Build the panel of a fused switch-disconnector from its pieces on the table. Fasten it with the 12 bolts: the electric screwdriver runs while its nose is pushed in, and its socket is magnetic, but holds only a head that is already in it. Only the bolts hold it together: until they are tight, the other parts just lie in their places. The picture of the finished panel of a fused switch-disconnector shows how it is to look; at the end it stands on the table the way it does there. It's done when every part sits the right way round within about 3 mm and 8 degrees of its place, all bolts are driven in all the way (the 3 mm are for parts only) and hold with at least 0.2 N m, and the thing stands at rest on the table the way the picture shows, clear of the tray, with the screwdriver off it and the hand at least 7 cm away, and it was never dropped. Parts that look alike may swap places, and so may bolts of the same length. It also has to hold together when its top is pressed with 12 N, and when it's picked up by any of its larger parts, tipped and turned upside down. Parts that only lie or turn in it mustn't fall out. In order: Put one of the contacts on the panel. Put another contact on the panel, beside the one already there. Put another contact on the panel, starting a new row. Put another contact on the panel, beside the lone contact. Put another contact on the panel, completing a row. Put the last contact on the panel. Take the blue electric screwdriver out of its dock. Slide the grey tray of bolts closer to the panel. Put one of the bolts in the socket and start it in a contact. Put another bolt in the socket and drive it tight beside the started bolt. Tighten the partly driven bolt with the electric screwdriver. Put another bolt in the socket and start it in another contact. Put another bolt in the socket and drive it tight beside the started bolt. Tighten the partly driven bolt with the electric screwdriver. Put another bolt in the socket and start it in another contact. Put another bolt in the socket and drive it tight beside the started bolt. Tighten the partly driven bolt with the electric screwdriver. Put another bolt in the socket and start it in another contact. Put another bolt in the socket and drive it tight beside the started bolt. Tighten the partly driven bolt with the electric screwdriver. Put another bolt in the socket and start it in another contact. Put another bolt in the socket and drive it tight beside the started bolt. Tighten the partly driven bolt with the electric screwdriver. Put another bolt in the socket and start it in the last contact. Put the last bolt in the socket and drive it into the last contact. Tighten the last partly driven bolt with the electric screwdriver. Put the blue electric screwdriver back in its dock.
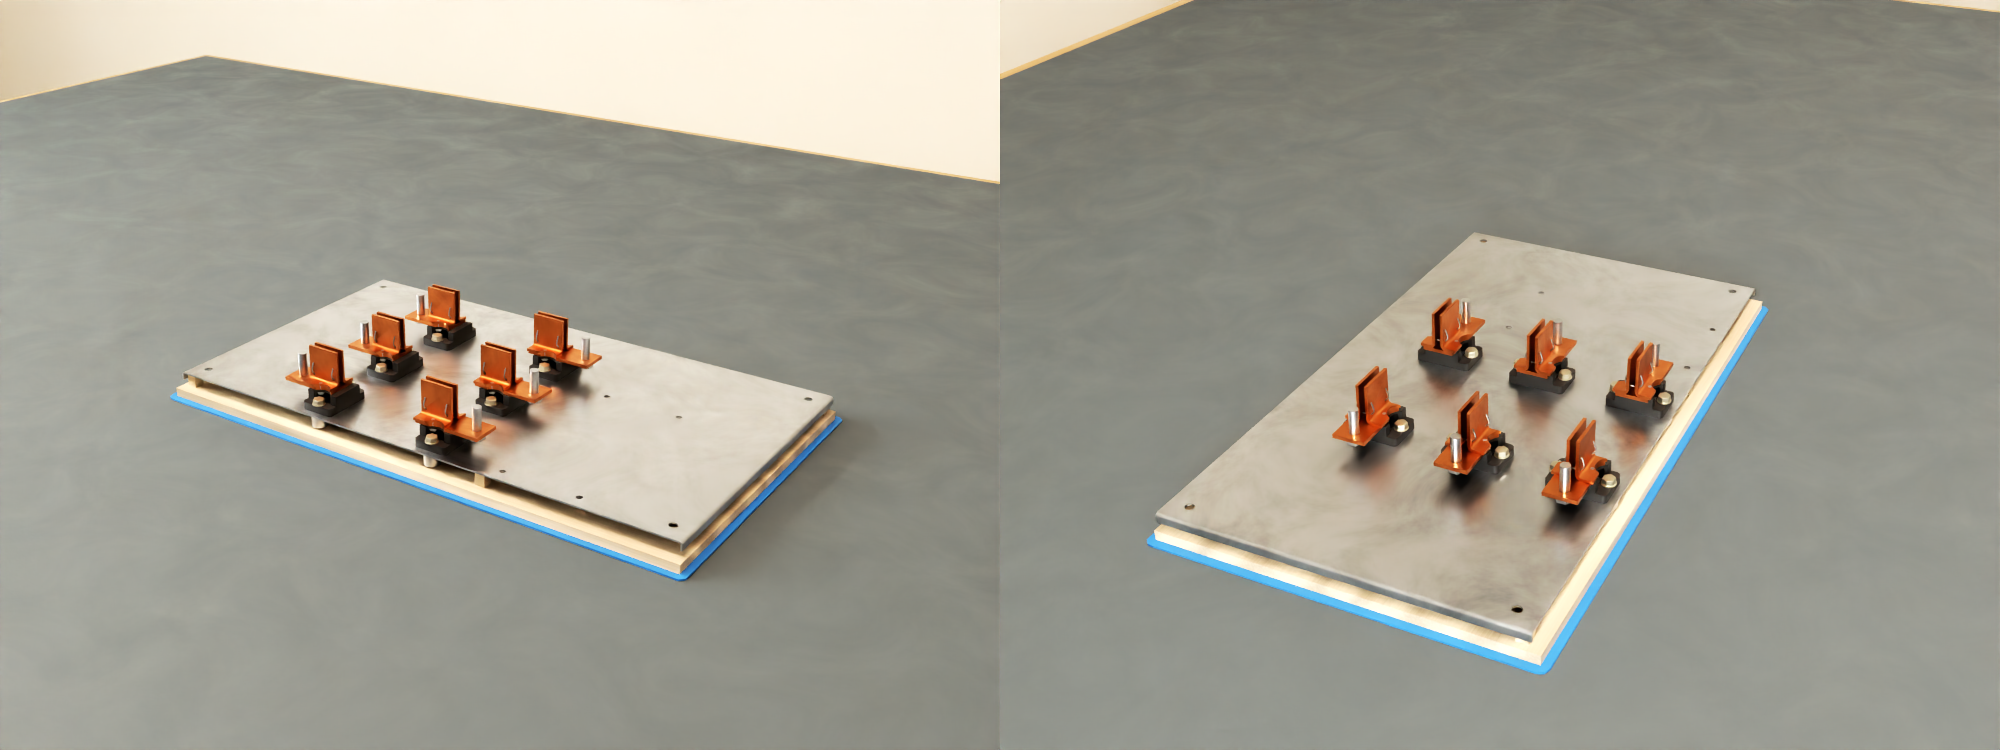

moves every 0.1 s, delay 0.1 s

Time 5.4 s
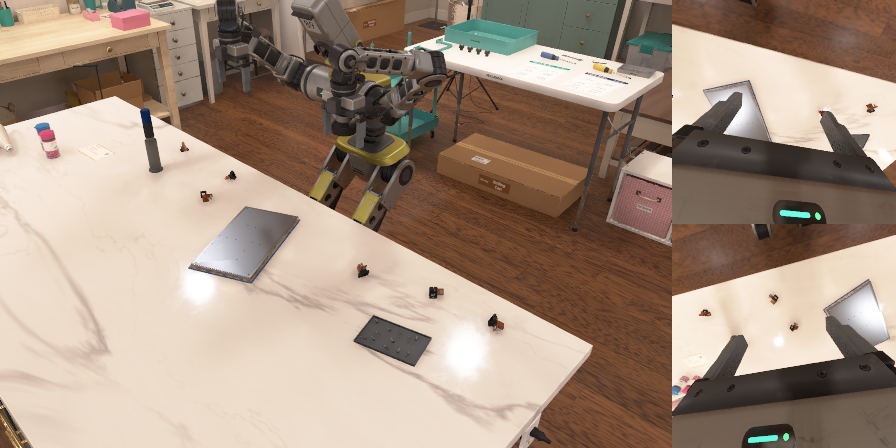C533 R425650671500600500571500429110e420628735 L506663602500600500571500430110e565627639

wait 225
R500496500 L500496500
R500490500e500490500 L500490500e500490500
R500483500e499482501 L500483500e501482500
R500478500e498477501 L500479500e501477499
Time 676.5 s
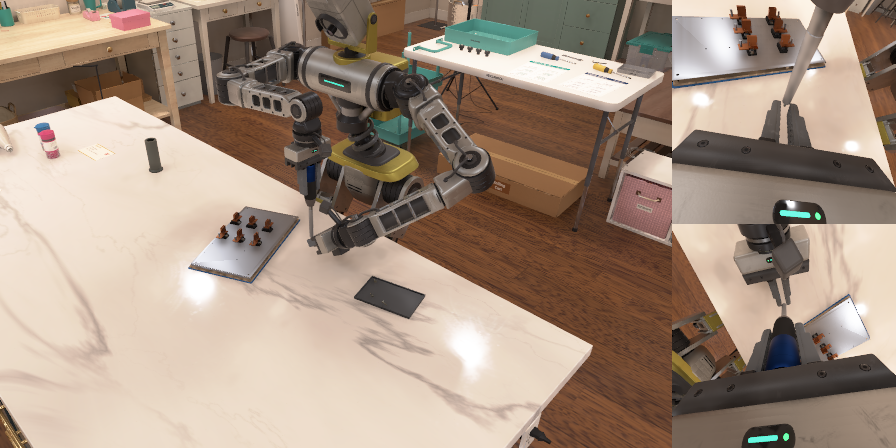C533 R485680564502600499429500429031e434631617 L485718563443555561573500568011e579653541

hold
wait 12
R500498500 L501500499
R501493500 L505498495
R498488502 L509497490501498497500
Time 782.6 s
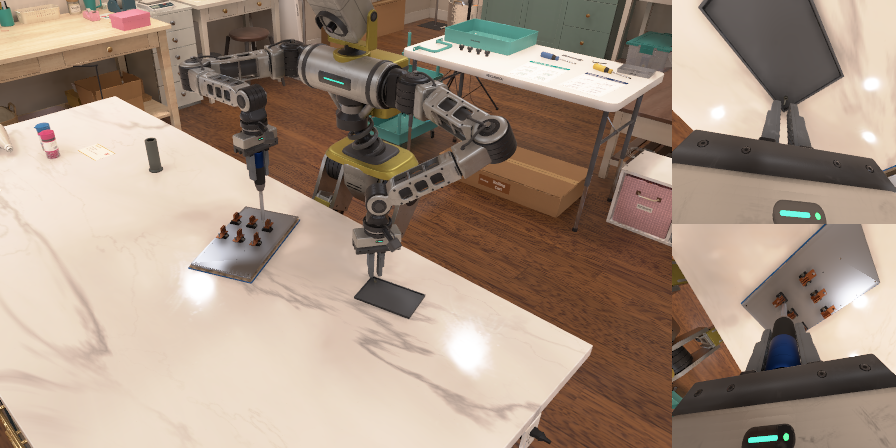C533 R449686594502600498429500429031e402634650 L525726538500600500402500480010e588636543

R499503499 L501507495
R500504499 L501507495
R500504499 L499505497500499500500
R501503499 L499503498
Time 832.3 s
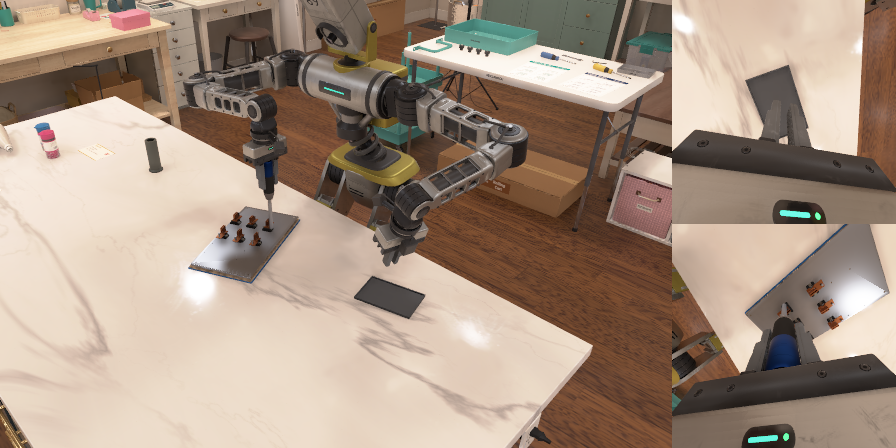C533 R455691592501600498429500429031e405644645 L533706525484594531589500547011e599643550

R500500499
hold
hold
hold
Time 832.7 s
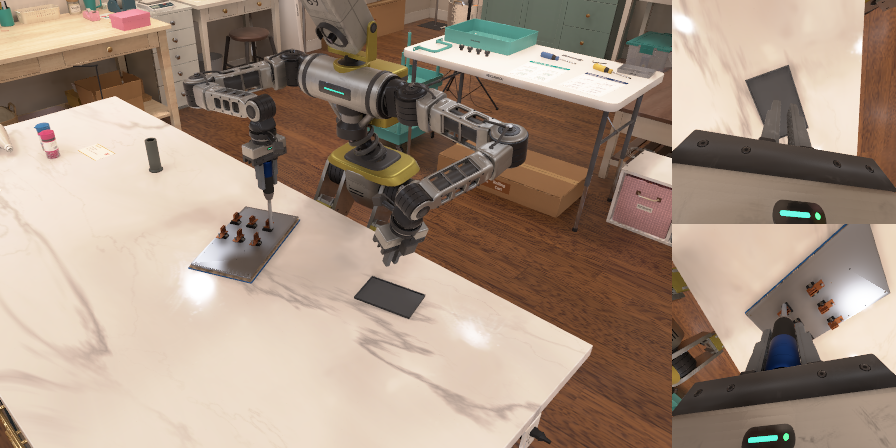C533 R455691591502600498429500429031e405644645 L533706525484594531589500547011e599643550

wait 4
R500501500
hold
R501503500
R501504500
R500504500
hold
R499504500
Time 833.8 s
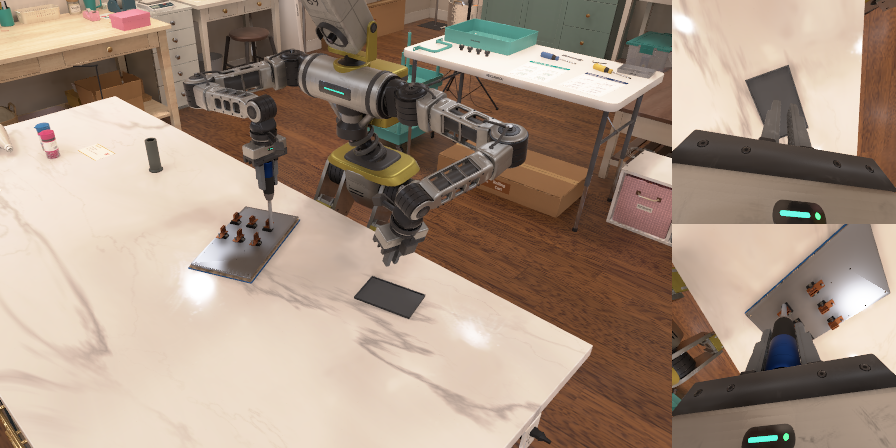C533 R455692592501600498429500429031e405644645 L533706525484594531589500547011e599643550

R500504501
hold
R500503500
hold
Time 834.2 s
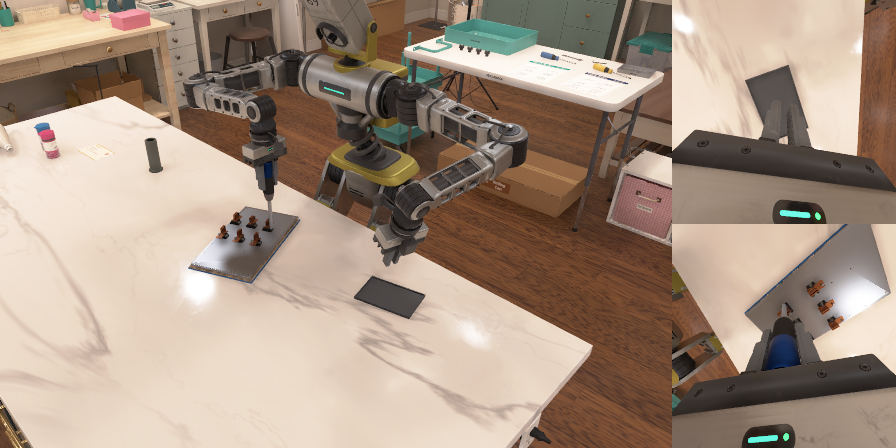C533 R455692592502600498429500429031e405645645 L533706525484594531589500547011e599643550

hold
hold
hold
hold
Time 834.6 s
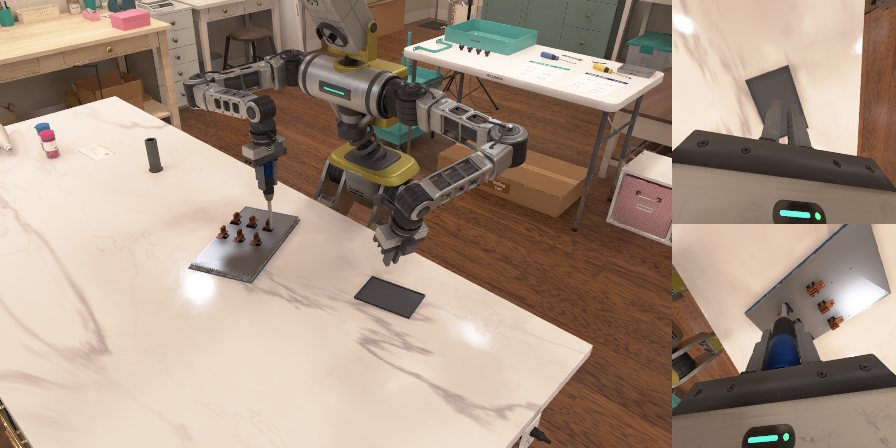C533 R455692592502600498429500429031e405645645 L533706525484594531589500547011e599643550

hold
hold
hold
R500502500
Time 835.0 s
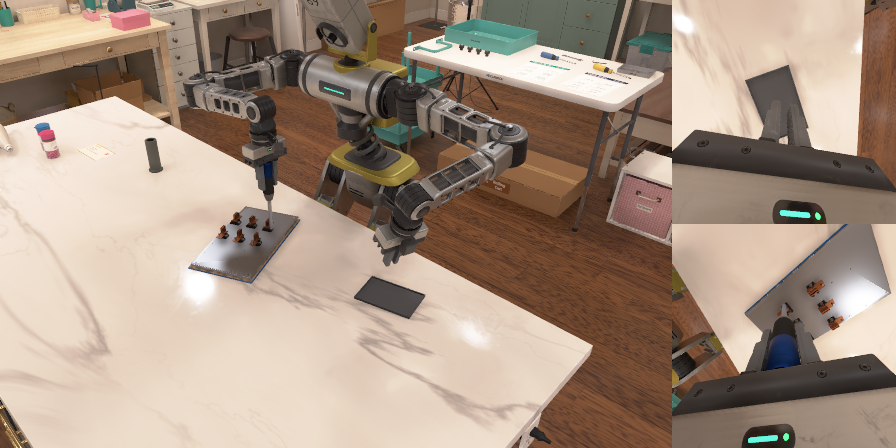C533 R455692592502600498429500429031e405645645 L533706525484594531589500547011e599643550

R500501500
R500500500
R501500500
R501500500
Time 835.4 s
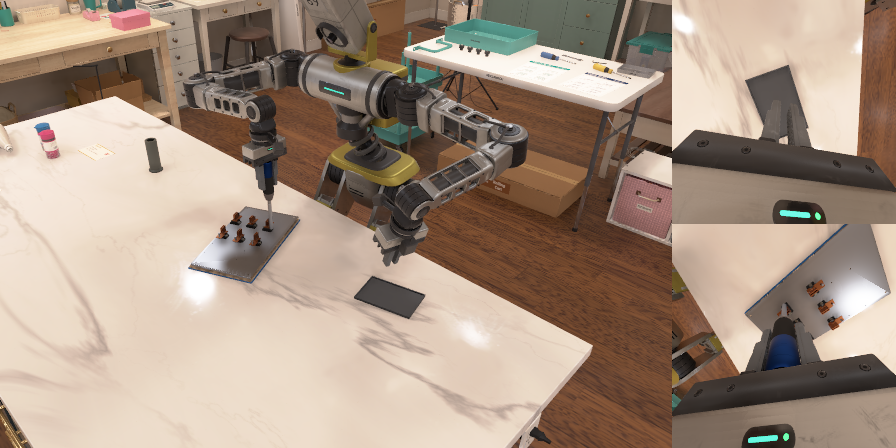C533 R455692592502600498429500429031e405645645 L533706525484594531589500547011e599643550

hold
hold
R500500500
hold
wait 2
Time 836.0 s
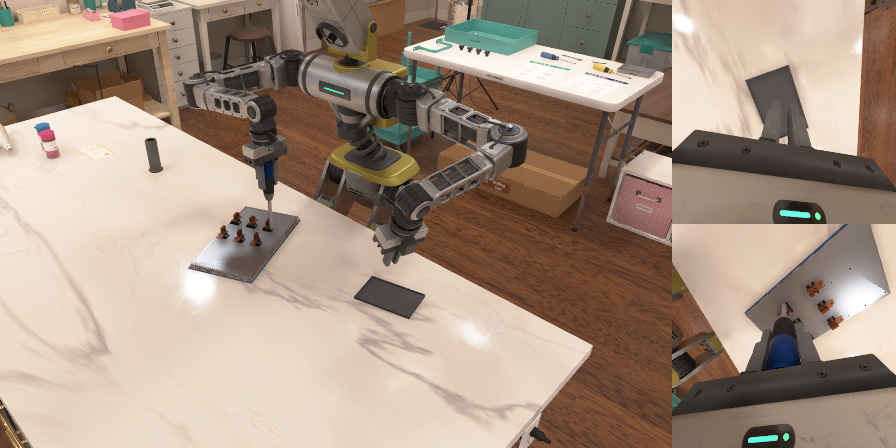C533 R455692592501600498429500429031e405644645 L533706525484594531589500547011e599643550

hold
R500501500
R500503500
R500505500
R500506500
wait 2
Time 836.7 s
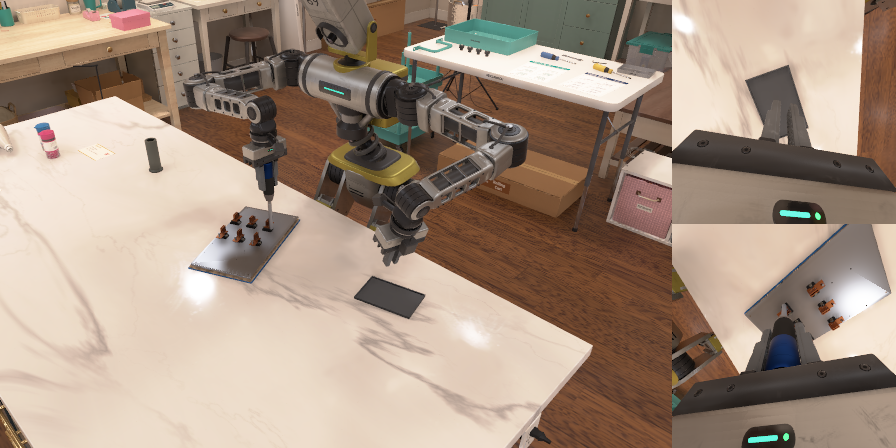C533 R455693592501600498429500429031e405645645 L533706525484594531589500547011e599642550

hold
hold
R500504500
hold
